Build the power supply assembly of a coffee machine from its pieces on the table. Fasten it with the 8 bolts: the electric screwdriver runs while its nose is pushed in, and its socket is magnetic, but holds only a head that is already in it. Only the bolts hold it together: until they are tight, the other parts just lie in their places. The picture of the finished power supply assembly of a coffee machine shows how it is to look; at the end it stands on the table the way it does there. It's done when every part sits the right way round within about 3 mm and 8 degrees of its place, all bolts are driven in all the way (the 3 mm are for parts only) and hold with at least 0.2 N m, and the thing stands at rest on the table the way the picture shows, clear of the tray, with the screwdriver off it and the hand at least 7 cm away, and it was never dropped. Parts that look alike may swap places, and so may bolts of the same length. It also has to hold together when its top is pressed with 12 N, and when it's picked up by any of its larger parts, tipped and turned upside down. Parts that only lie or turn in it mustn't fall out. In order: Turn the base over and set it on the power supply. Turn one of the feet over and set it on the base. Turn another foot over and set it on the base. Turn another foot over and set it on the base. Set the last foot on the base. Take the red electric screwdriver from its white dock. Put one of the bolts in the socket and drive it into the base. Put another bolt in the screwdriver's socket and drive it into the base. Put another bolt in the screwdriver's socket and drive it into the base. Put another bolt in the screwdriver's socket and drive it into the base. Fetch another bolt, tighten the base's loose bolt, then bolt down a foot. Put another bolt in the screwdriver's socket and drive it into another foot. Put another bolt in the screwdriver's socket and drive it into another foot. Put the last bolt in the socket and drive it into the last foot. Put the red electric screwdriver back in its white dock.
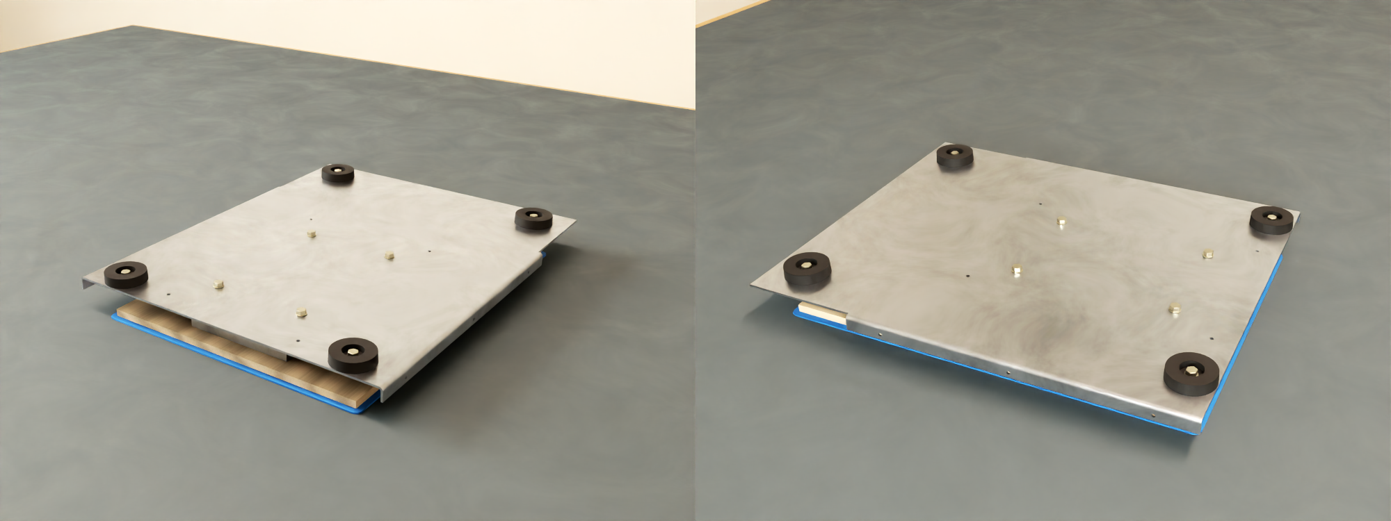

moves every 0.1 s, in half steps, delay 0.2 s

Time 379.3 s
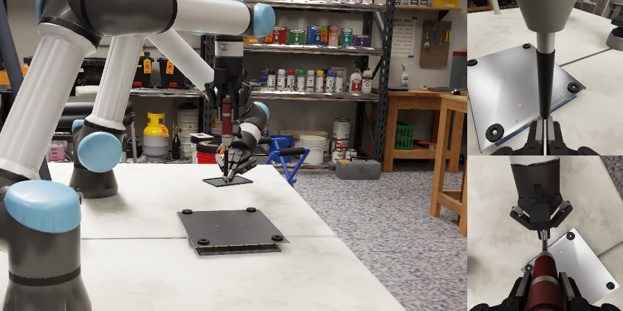C511 R496549646501600500590499456032 L498592650470553420406500535002

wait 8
L500500500500500500514
L500500500500500500506
hold
hold
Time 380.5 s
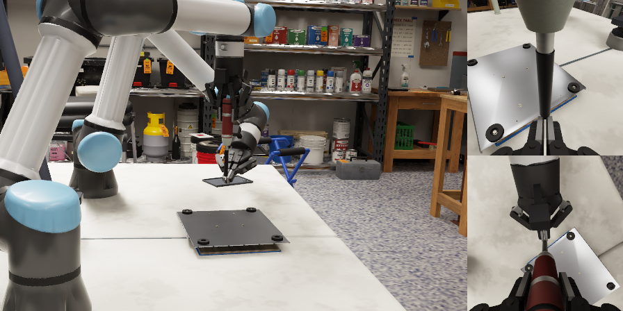C511 R496549646501600500590500456032 L498592650470553420406500535013

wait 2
R500496500 L501498502
R502482499 L505492515
R502468493 L509484529500500500503
R514472470 L514482554503508495503
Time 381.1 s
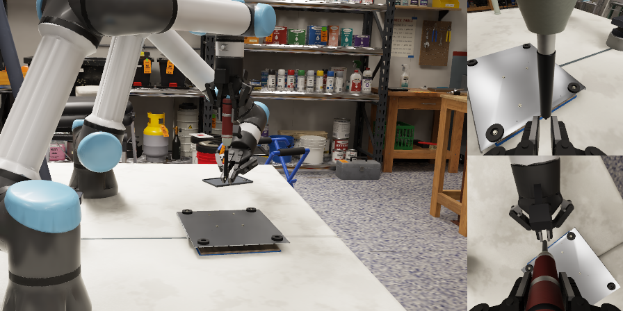C511 R496549646500600501590500456032 L498592650470553420406500535012

R527492442 L516488574510516487503
R535510425 L513502589516526481496
R539514416 L511512599520534475500
R542518414 L509518603522536470500
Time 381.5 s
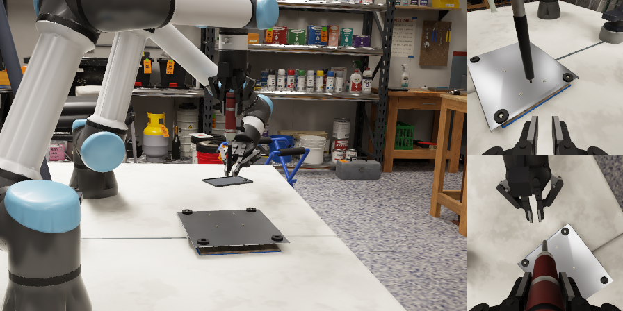C511 R499545639500600501590500456032 L500589661469557424408503540015

R542520414 L508518604522538470500
R540522415 L508518604523538472500
R540520415 L511516604525538471500
R540520415 L512516603525536471500
